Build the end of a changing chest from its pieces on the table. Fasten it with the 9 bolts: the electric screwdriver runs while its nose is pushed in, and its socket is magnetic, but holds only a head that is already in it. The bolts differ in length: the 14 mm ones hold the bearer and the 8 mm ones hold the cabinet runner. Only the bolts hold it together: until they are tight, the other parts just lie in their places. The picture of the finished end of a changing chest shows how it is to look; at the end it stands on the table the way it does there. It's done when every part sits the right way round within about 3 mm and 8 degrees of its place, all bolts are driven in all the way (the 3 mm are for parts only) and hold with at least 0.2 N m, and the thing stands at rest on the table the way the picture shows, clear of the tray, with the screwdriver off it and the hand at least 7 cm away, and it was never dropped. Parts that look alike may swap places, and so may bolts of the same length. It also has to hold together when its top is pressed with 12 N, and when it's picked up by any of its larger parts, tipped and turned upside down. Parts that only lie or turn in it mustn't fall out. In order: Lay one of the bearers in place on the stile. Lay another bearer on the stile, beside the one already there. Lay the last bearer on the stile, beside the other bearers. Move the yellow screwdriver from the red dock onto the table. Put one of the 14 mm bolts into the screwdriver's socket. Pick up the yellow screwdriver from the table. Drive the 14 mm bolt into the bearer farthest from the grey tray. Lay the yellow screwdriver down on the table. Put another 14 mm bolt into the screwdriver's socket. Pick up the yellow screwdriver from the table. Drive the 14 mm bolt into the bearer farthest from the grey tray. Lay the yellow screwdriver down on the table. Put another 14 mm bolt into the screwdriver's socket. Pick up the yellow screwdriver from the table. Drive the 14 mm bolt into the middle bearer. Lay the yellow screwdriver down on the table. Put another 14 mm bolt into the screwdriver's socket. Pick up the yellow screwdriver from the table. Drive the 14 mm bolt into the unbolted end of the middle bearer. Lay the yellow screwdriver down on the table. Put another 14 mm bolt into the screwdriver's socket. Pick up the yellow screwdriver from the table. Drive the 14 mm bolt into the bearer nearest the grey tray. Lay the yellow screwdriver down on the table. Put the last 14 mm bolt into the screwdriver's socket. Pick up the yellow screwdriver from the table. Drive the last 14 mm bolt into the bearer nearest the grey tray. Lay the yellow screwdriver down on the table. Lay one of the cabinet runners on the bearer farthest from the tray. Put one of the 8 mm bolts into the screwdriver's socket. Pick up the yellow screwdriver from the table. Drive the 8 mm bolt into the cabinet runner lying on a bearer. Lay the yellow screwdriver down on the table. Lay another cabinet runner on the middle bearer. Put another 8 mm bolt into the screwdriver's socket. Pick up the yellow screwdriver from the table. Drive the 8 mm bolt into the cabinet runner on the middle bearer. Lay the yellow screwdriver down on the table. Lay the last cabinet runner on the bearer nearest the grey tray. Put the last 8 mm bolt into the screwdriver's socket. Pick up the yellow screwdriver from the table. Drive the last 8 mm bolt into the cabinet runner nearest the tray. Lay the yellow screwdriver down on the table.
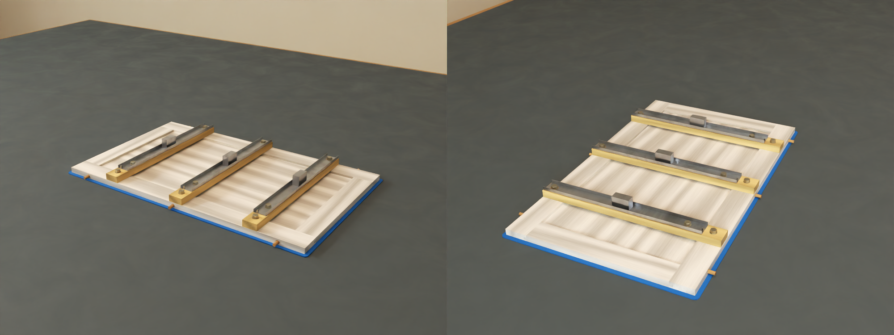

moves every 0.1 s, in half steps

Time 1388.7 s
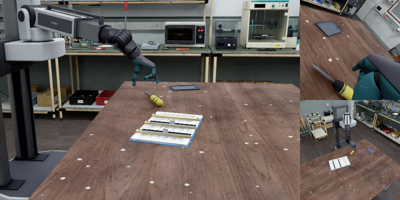C515 R493576616500600500595500530066t515491623i515603619m506540594r490533583l480536582e449522619

Rm501497493r501498495l502497493
Rl502499497
Rl502499497
R497502501t500504500i500497501l501500497
R491506504497500501500t500507500i500494502
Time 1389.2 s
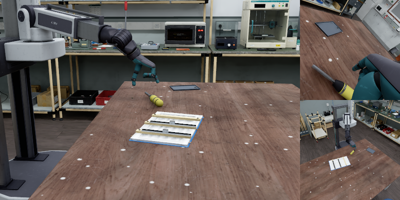C515 R493576617500600500595500530064t515491622i515603619m507537587r492532579l481532571e448522619

R480510512494500504500t500510500i500491503
R469516518492498507500t500511500i500490503
R460522520490498506500t500511495i500490498
R459524524487500507500t500512488i500489491
R459526524489500508500t500510487i500489486
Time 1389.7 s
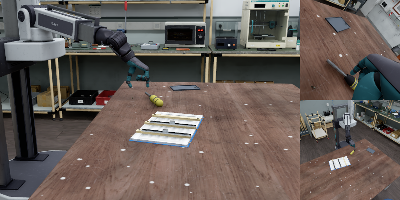C515 R485581620496600493595506531042t515506620i515590621m507537587r492532579l481532571e442524627

R463528519490498506500t501509489i501490486
R475532514493498505500t501509493i501490491
R487536509t502509495i502490496
R495532504499500502500t501510497i501491499
R500522500t501510498i501491499
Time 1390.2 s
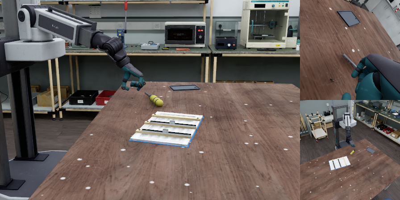C515 R478589624492599486594512531017t517522605i517572605m507537587r492532579l481532571e437530633

R500512500t500511499i501490499
R500506500i501495500
Rt500505500i501495499
R503500499t500496500m500499499r500500499
Rt501498499i501495498m500498496r500499496l501499497
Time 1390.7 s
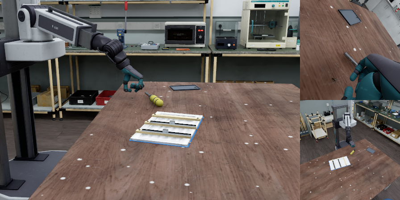C515 R478591624492599486594512531001t517533604i518563605m507537587r492532579l481532571e437531633

Rt501502498i501493497l502499496
Rm500498496r500499496
Rt500505498m500498496r500499496l502500496
Rt499500501i499505502m500501503r500501503l500501502
Ri499506503m500501503r500501503l500500504
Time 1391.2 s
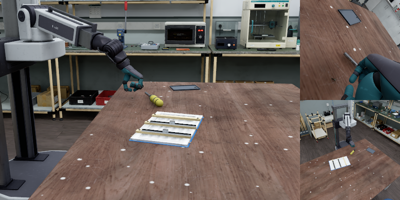C515 R478591624492599486594512531000t518535602i519556602m507534581r492530574l483532566e437531633

Rl500501505
Rm499501503l500501502
Rt500500501m499501502l500501502
hold
Rl500500501
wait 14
R501502503500498500500
R499506506500494500500
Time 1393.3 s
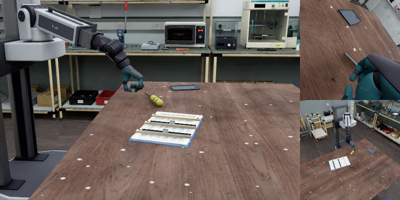C515 R478591624492599486594512532000t517534604i519562605m506536587r492532578l482532570e437532633

R499510511500488500500
R497516519500480500500
R496522525500476500500
R495528522500478500500
R496528516500482500500
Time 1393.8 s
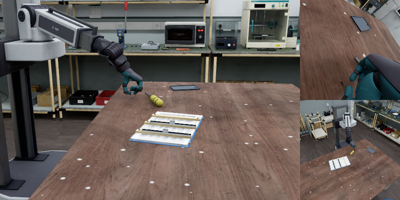C515 R477596629495599485588512547000t517534604i519562605m506536587r492532578l482532570e437535634

R499524511
R500518504
R502512501
R503506499
hold
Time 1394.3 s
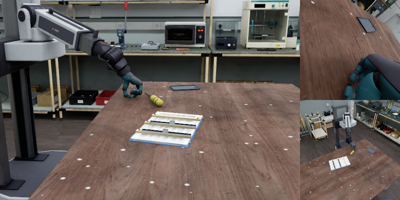C515 R477600631495599485586512550000t517534604i519561604m506536587r492532578l482532570e438539634

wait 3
Ri499501501
hold
R501504498
Ri499502502
hold
Rt500502500i500499501
Rt500503499i500498500m500500499
R501504498499498502500t501505497i501496498m501499496r500499496l501499497
Rt501506497i501495498m501498496l502499496
R500502500500500500500t501506497i501495498m500498496r500499496
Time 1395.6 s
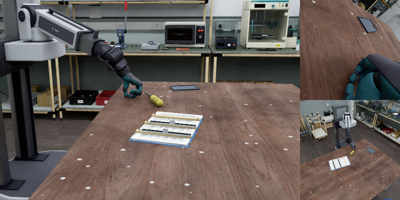C515 R476601630495599485585512551000t518540602i519557602m507534583r492531575l483531567e438539634

Rm500498496r500499496l502499496
R503502499t500502500m500498496r500499496l501499496
Rt500503500i500497499m500499496r500499496l501499496
R503504499m500499496r500499496l501499496
R500504500t500504499i501496499m500499496r500499496l501500497
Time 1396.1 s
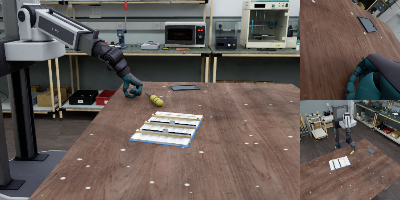C515 R477601630495599485585512551000t518542602i520554601m507532577r492529570l484530561e438539634

R500504500t500505498m500499496r500499496
Rm500499496r500499496l500501498
Rr500499496
Rm500500497r500500496l500501498
hold
Rm500501498r499500497
Rm500501498r499500498
hold
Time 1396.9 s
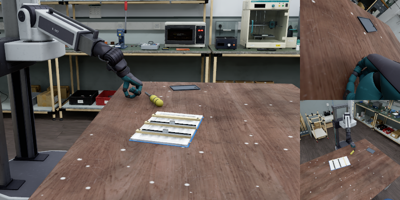C515 R477601630495599485585512551000t518543602i520554602m507532571r492528565l483531557e438540634

R500502500i500497499
R500494500t500504498
R501488498t500503498i500498499
R503484499
R502482501
